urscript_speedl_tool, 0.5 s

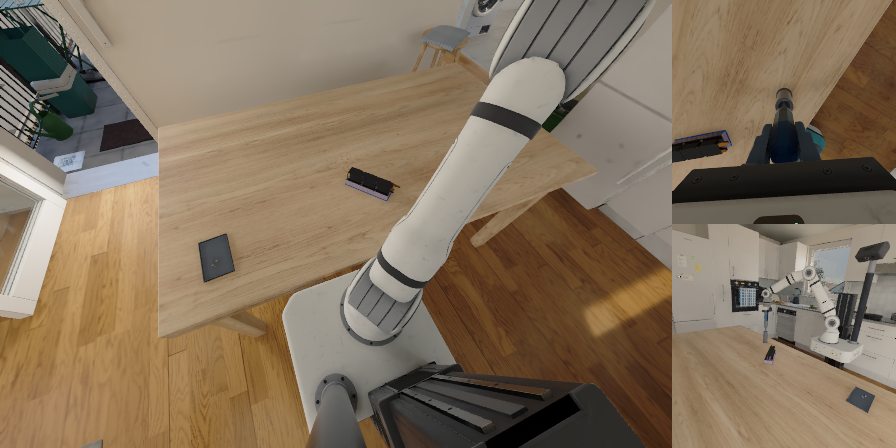R 437 500 543, 1 100 1, 82 0 -57, 29. Base. Camera 1476, 0 86 51, 100 0 0

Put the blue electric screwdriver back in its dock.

speedl(in_tool([0.000, 0.000, 0.039, 0.00, 0.00, 0.00]), a=5)
rq_move(254)
set_base([0.000, 0.000, 0.000])
